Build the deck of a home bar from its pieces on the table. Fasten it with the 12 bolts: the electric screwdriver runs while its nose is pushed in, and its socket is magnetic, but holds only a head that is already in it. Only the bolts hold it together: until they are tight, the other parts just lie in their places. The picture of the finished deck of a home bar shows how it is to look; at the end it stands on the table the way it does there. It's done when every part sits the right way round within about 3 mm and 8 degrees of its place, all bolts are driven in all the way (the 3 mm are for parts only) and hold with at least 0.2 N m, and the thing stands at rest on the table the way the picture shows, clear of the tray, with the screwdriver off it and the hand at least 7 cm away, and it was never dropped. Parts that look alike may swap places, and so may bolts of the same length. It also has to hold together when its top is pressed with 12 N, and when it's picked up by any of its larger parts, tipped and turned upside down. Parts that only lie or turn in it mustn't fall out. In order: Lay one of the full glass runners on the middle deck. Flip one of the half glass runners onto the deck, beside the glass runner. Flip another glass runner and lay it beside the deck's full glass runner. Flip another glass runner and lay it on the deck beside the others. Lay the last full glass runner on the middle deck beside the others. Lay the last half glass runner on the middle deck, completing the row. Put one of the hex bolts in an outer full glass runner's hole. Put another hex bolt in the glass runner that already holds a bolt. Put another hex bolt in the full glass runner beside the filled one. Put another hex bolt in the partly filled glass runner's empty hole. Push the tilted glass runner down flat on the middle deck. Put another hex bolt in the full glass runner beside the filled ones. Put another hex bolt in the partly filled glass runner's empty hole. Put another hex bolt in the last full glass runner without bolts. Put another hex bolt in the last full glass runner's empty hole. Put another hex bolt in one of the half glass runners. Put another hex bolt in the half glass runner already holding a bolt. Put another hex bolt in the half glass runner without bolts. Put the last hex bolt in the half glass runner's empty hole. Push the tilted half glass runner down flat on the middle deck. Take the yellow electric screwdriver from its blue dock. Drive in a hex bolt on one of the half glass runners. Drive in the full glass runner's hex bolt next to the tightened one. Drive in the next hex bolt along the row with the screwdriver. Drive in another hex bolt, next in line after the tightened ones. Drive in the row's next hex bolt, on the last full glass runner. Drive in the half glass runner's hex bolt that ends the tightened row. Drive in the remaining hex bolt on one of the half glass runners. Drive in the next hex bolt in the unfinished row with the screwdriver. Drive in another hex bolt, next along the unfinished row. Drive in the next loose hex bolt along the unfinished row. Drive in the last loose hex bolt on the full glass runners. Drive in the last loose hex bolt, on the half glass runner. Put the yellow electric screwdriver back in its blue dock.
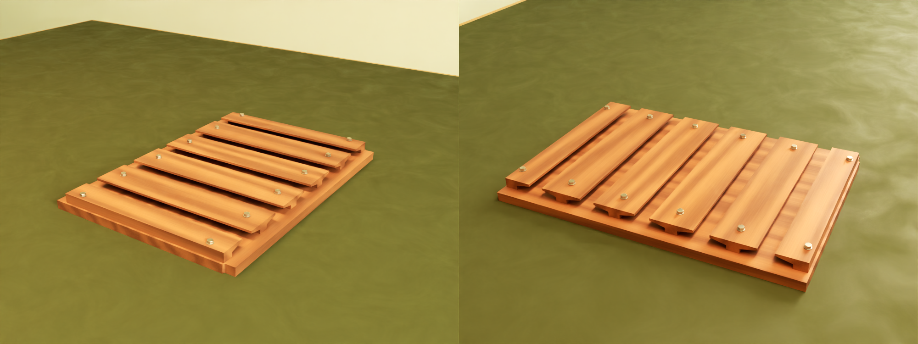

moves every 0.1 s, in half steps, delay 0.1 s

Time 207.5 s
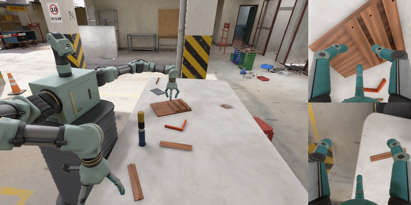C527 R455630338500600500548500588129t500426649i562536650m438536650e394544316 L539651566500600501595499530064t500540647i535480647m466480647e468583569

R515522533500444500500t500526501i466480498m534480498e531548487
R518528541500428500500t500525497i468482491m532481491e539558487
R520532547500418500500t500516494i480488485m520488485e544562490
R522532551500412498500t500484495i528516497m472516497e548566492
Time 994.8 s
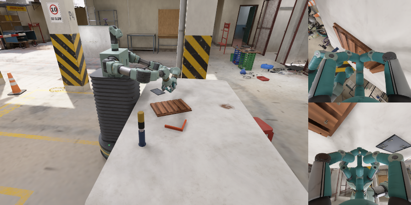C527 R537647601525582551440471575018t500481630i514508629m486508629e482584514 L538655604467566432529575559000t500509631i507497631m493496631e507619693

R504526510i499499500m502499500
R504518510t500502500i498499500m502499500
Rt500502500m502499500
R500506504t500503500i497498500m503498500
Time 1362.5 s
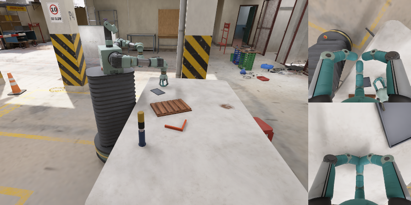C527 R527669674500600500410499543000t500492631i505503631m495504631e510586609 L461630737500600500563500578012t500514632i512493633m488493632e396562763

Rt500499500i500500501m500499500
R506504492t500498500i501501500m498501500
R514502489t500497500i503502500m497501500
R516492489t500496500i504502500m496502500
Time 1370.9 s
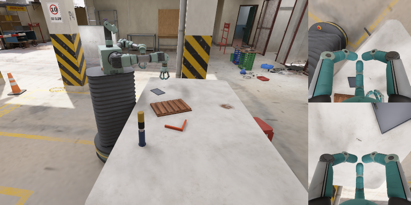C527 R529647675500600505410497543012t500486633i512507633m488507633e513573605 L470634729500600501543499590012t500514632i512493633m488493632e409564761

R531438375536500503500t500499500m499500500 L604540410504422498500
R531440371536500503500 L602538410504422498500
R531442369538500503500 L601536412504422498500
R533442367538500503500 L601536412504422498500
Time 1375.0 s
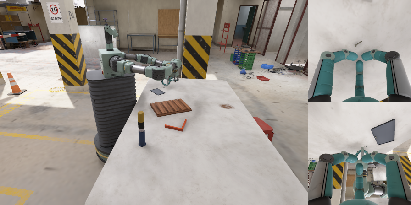C527 R545631622495582557411471534014t500485633i513507633m487507633e508584530 L535668677493600505408492538012t500514632i512493633m488493632e473596697

L494472500500498504500
L494484500
L492498500500500504500
L494514502
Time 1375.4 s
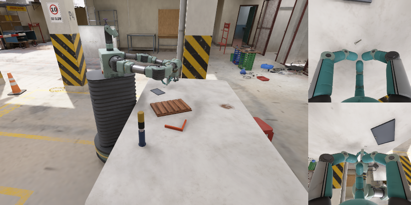C527 R545631622495582557411471534014t500485633i513507633m487507633e508584530 L535665677491599505408490538012t500514632i512493633m488493632e473594697

L494526502
L494528500500500502500
L494524500
L496514500
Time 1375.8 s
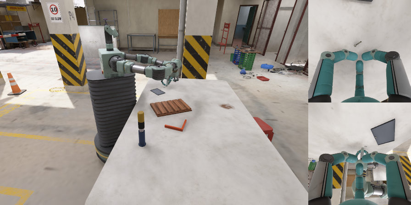C527 R545631622495582557411471534014t500485633i513507633m487507633e508584530 L534668678490599505408489538012t500514632i512493633m488493632e473596695

hold
hold
hold
hold
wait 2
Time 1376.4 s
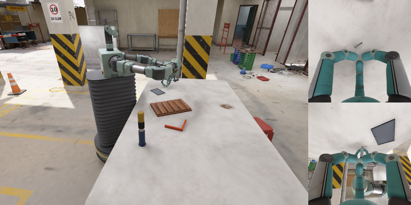C527 R545631622495582557411471534014t500485633i513507633m487507633e508584530 L535670677490599505408489538012t500514632i512493633m488493632e474597693

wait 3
L490496498
L476496491498498500500
L461496484498494502500
L449500482498492504500
L449504482500492504500
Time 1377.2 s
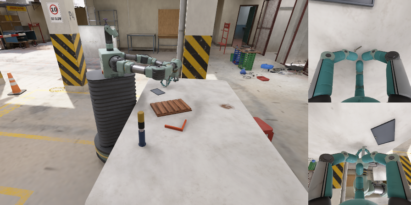C527 R545631622495582557411471534014t500485633i513507633m487507633e508584530 L532670676489599505408488537012t500514632i512493633m488493632e473597696

L460510486
L476514491
L488514496
L494510498
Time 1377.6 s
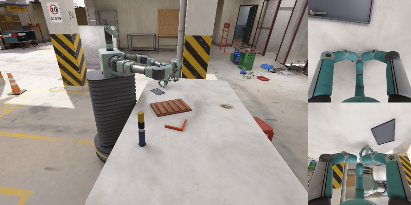C527 R545631622495582557411471534014t500485633i513507633m487507633e508584530 L526672674488599505407487534012t500514632i512493633m488493632e471599701

L498506500
hold
Li501500500
Li499500500
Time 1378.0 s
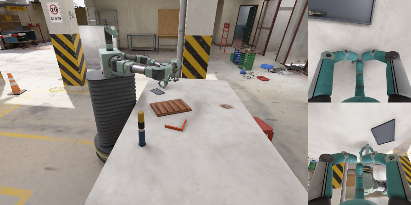C527 R545631622496582557411471534014t500485633i513507633m487507633e508584530 L526673673488599504407487534012t500514632i512494632m488493632e471600701

L496502502500498500500t500497498i497501498m503501498
Lt500496498i495502497m505502497
Lt500495497i494503496m506503496
L496500502500500500500t500498499i497502499m503502499
Lt500498499i497502499m503502499
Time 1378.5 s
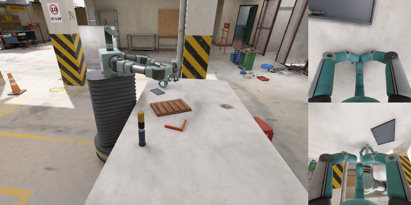C527 R545631622495582557411471534014t500485633i513507633m487507633e508584530 L526673674488599504407487533003t500510630i507496629m492495629e471600701

L496498500500498500500t500500501i499500501m501500501
hold
L496498500t500499500i498500500m501500500
Lm502501500
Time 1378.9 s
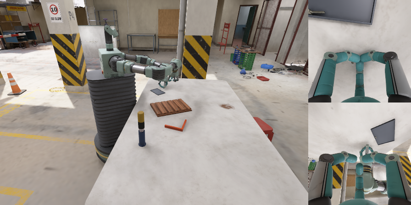C527 R545631622495582557411471534014t500485633i513507633m487507633e508584530 L526673674488599504406487533002t500510631i507497630m492496630e471600701

hold
Lt500499500i498501500
hold
hold
Lt500498500i498501499m503501499
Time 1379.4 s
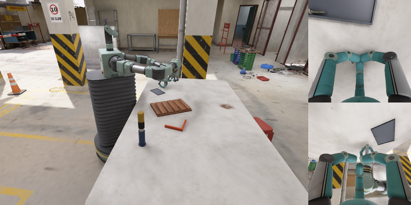C527 R545631622495582557411471534014t500485633i513507633m487507633e508584530 L526673674488599504406487532001t500509631i507497631m492496631e471600701

hold
Lt500498499i497501499
Lt500498499
hold
L496500502
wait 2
L496496502
L498490502
L498476502
L498460498496504498500t500498499
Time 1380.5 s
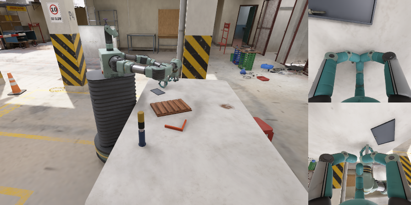C527 R545631622495582557411471534014t500485633i513507633m487507633e508584530 L526673674487599504406487532000t500508631i507497631m492496631e471600701

L502444494488514492500
R494496504 L505436486477528483500m504501498
R491496516 L511438480463548471500
R489496534 L517444471449564462500
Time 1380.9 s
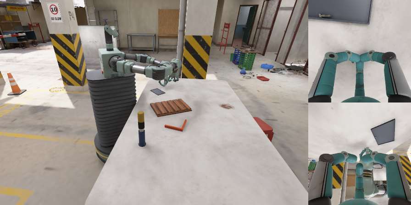C527 R545631622495582557411471534014t500485633i513507633m487507633e508584530 L527667673491600500408491538000t500508632i507497631m492496631e470596705

R486494560 L523456465438578452500
R481492585 L528466459432586447500i496502498
R476490605 L530472459428590443500
R474492617 L530476459428590443500
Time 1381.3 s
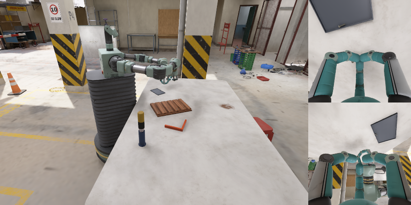C527 R543631629495582557411471534014t500485633i513507633m487507633e510584535 L531659667507596472429524566000t500508632i507497631m493496631e464600716

R474500617 L527478463434584447500m504502498
R478510609 L525480465442574452500
R480520593 L519484471453558462500t500497499
R485528573 L513488478465540473500
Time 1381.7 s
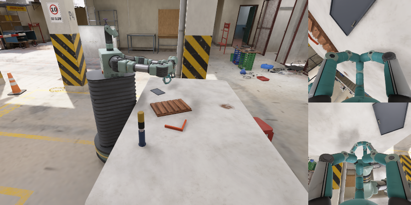C527 R540631647495582557411471534014t500485633i513507633m487507633e515584548 L536656660510577437473563573000t500508632i506497632m493496632e462608716

R488526552 L505492486479524483500
R491522534 Lt500497498
hold
hold
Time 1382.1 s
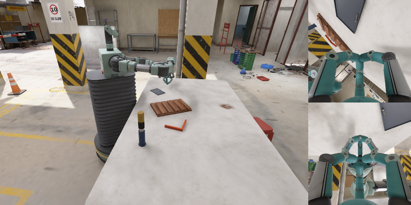C527 R538635656495582557411471534014t500485633i513507633m487507633e517587556 L538654657506565425494576565000t500508632i506497632m493496632e464609711

hold
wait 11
R498498500
R496508496
R496520492
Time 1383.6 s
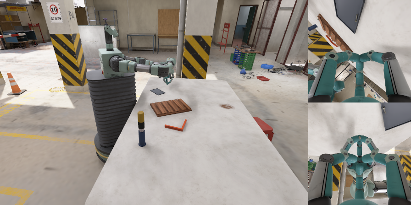C527 R538636657496582557411471534014t500485633i513507633m487507633e517587557 L538654657506565424495576565000t500508632i506497632m493496632e464609711

R495538484
R495552480
R497558484
R496558492
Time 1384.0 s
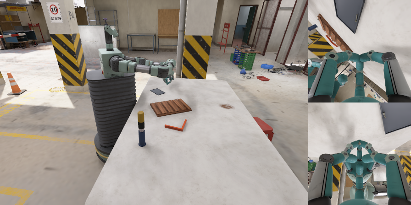C527 R538642655496582557411471535014t500485633i513507633m487507633e516592555 L538654657506565424495576565000t500508632i506497632m493496632e464609711

R496546504
R496536510
R495524514
R496516512
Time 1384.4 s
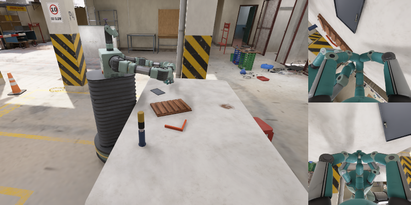C527 R538649655495582557411471534014t500485633i513507633m487507633e516595556 L538654657506565424495576565000t500508632i506497632m493496632e464609711

R496508508
hold
R498500502
hold
